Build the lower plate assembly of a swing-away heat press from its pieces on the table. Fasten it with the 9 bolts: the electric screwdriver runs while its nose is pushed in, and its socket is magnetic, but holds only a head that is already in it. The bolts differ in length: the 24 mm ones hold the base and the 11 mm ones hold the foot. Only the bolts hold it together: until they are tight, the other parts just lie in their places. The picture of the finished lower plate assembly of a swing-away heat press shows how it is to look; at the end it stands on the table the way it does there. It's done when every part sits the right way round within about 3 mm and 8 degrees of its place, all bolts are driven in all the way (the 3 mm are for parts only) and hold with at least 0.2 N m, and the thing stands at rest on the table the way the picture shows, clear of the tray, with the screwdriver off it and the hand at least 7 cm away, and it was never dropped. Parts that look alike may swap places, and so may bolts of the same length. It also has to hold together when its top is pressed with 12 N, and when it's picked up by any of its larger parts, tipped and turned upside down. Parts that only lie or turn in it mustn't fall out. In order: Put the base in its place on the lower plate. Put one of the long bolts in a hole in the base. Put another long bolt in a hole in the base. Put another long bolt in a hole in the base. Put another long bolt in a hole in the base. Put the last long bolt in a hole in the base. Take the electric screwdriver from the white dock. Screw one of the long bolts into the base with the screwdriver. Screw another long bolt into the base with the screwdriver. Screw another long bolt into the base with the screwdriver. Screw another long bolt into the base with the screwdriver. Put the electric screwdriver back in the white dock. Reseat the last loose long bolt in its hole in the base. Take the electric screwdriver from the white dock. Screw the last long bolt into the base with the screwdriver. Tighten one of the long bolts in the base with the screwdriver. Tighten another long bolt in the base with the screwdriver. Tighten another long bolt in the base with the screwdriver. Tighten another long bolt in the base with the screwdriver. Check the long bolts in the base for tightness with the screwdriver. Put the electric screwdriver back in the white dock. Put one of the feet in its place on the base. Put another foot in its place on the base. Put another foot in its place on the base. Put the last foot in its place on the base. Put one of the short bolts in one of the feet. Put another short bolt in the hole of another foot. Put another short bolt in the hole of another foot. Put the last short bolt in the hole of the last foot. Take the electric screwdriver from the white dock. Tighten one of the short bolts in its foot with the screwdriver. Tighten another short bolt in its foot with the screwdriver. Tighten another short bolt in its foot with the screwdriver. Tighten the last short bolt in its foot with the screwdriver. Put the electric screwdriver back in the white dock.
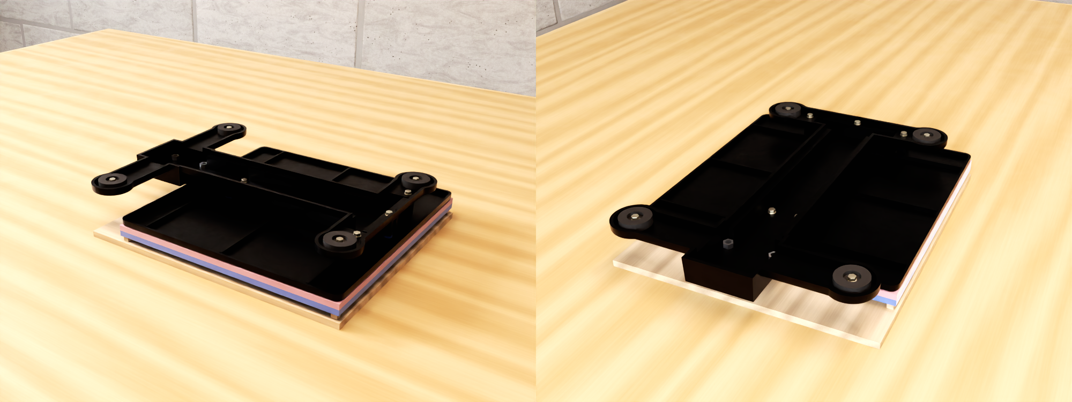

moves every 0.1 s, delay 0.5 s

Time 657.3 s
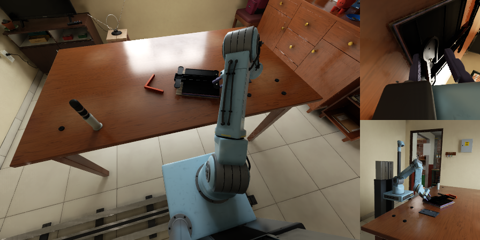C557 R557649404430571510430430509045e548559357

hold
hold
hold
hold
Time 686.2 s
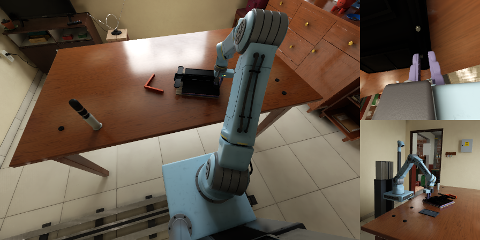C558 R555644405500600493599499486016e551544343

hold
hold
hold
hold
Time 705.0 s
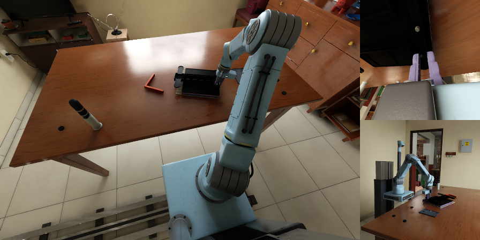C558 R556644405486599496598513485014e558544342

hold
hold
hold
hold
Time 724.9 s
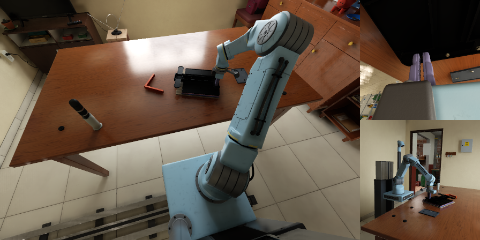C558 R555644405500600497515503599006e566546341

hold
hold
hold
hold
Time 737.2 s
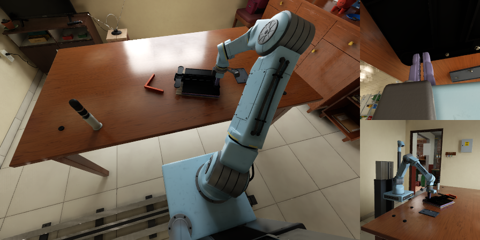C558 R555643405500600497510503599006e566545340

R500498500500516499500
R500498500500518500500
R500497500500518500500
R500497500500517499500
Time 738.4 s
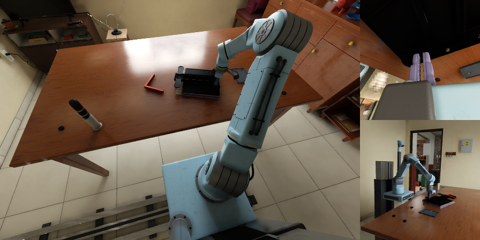C558 R555643405499600497535503594006e564545340

R501498500500483500500
R501498499500484500500
R500498499500496500500
R500498500500509500500
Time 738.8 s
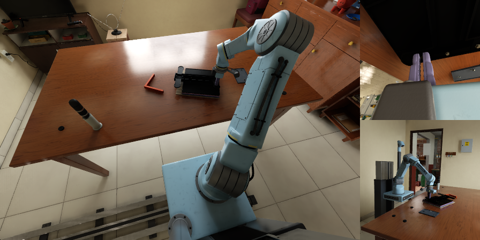C558 R555643405500600497510503599006e565545340

R500498500500516500500
R500498500500518500500
R500498500500518499500
R500498500500517499500
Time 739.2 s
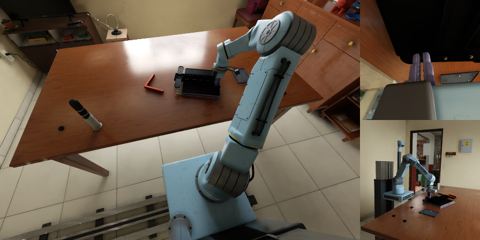C558 R555643405500600497495503600006e567545340

R499498500500517500500
R499498500500516500500
R500498499500505500500e502500499
R500498499500491500500
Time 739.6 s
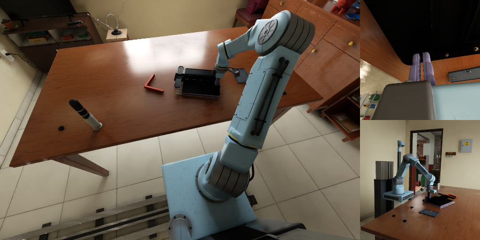C558 R555643405499600497517503598006e565545340

R500498499500484500500
R500498499500483500500
R500498499500489500500
R500498500500496500500
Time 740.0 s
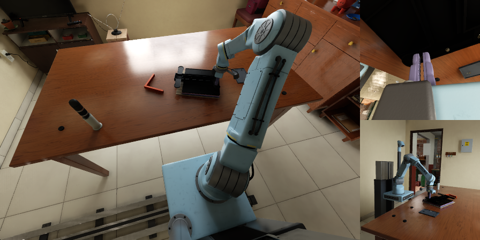C558 R555643405499600497535503594006e564544340

hold
hold
hold
hold
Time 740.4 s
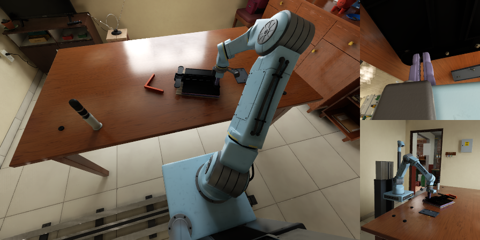C558 R555643405500600497514503599006e566545340

hold
hold
hold
hold
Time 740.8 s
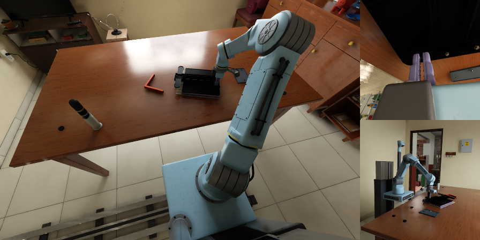C558 R555643405500600497514503599006e566545340

hold
hold
hold
hold
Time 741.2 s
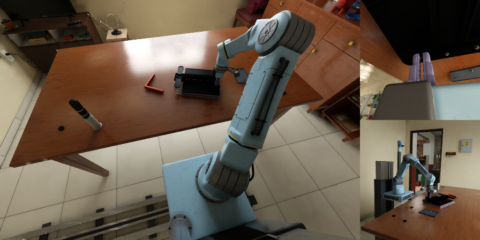C558 R555643405500600497514503599006e566545340

hold
hold
hold
hold
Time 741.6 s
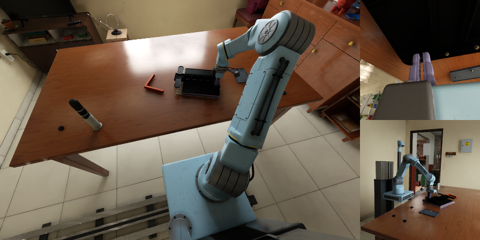C558 R555643405500600497514503599006e566545340

hold
hold
hold
hold
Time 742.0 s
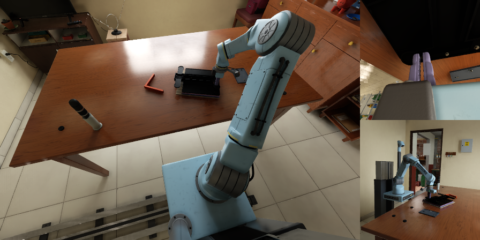C558 R555643405500600497514503599006e566545340

hold
hold
hold
hold
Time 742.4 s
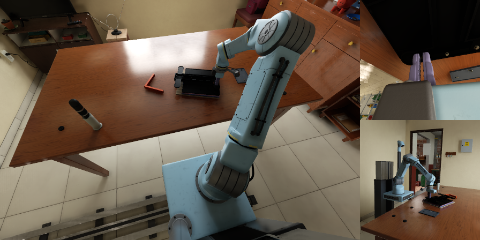C558 R555643405500600497514503599006e566545340

hold
hold
hold
hold
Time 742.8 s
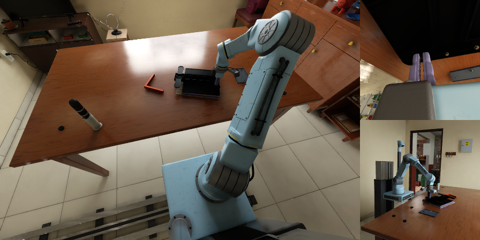C558 R555643405500600497514503599006e566545340

hold
hold
hold
hold
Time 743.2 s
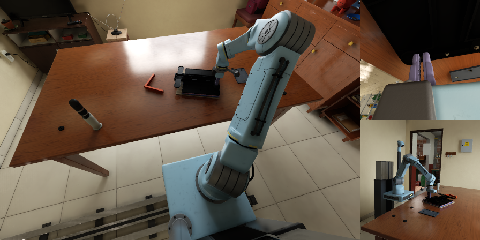C558 R555643405500600497514503599006e566545340

hold
hold
hold
hold
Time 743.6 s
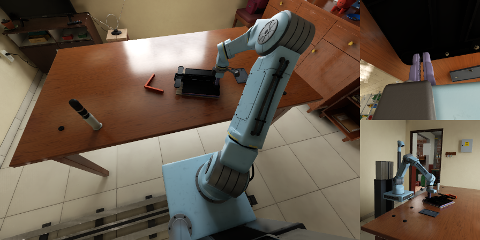C558 R555643405500600497514503599006e566545340

hold
hold
hold
hold
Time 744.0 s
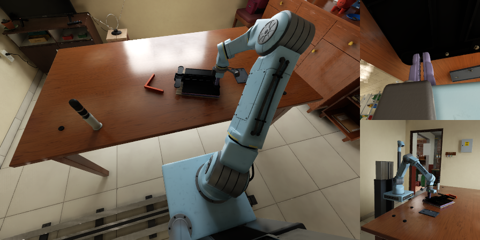C558 R555643405500600497514503599006e566545340

hold
hold
hold
hold
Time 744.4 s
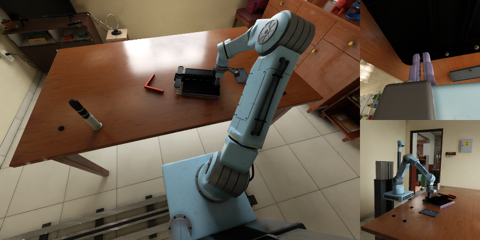C558 R555643405500600497514503599006e566545340

hold
hold
hold
hold
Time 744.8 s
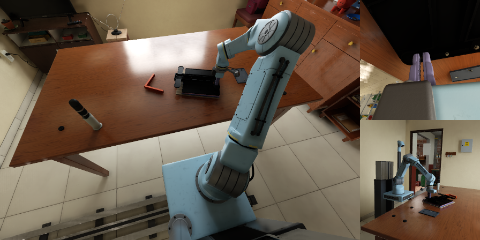C558 R555643405500600497514503599006e566545340

hold
hold
hold
hold
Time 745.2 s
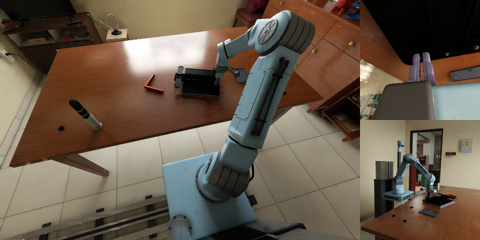C558 R555643405500600497514503599006e566545340

hold
hold
hold
hold
hold
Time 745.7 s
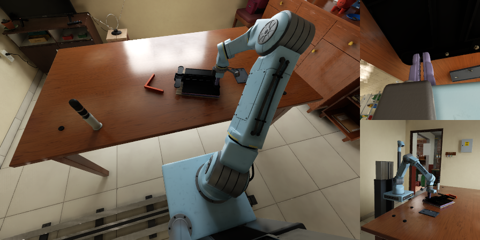C558 R555643405500600497514503599006e566545340

hold
R500499500
R500500500
hold
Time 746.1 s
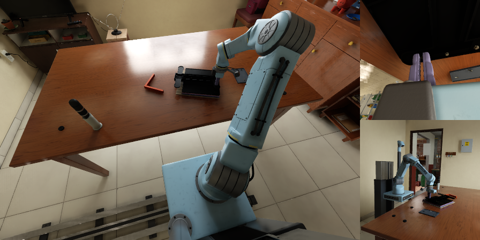C558 R555643405500600497514503599006e566545340

R500501500
hold
R500502500
hold
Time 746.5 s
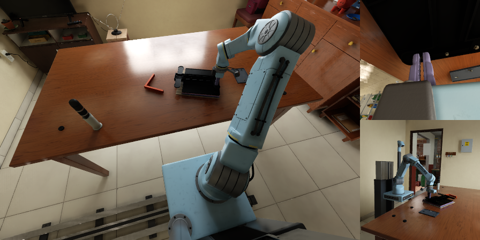C558 R555643405500600497514503599006e566545340

R500502500
hold
R501502500
hold
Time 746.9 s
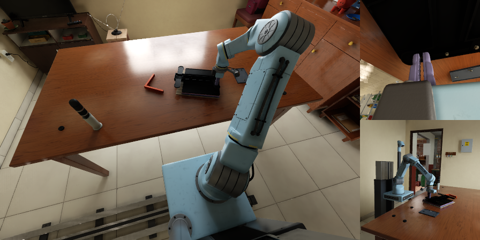C558 R555643405500600497514503599006e566545340

hold
hold
hold
hold
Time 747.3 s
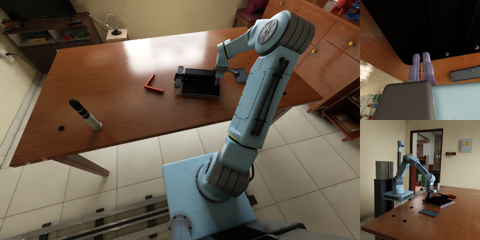C558 R555643405500600497514503599006e566545340

hold
hold
hold
hold
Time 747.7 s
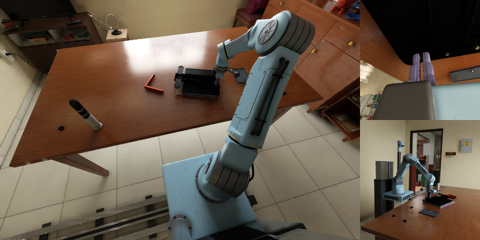C558 R555643405499600497514503599006e566545340

hold
hold
hold
hold
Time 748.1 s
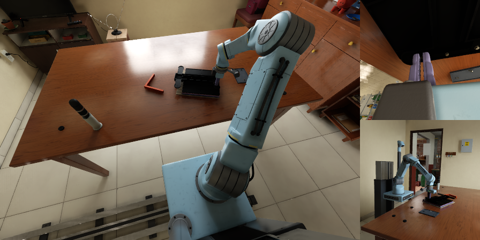C558 R555643405499600497514503599006e566545340

hold
hold
hold
hold
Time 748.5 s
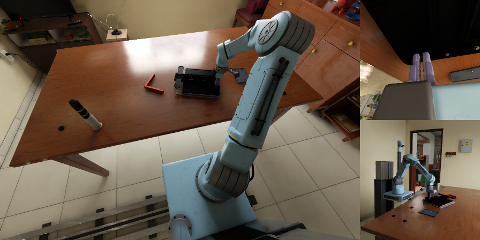C558 R555644405499600497514503599006e566545340

hold
hold
hold
hold
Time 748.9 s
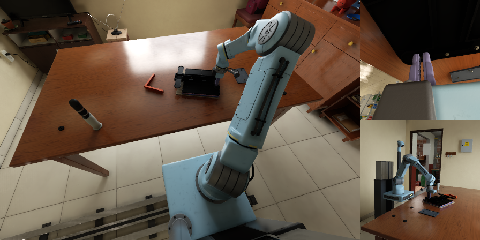C558 R555644405499600497514503599006e566545340

hold
hold
hold
hold
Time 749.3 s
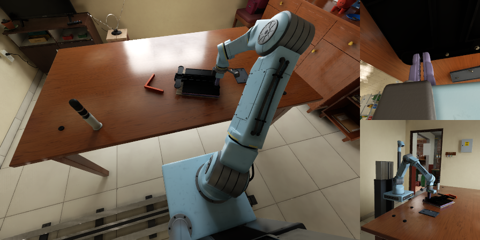C558 R555644405499600497514503599006e566545340

hold
hold
hold
hold
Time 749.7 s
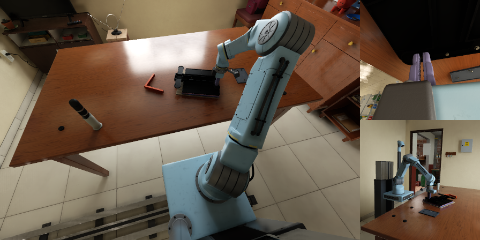C558 R555644405499600497514503599006e566545340

hold
hold
hold
hold
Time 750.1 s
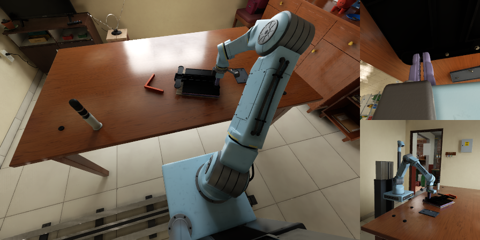C558 R555644405499600497514503599006e566545340

hold
hold
hold
hold
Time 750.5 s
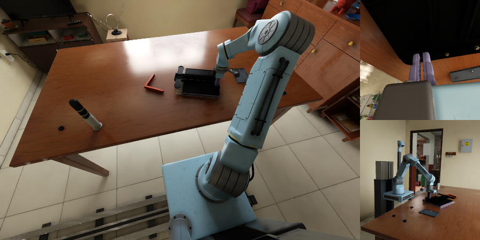C558 R555644405499600497514503599006e566545340

hold
hold
hold
hold
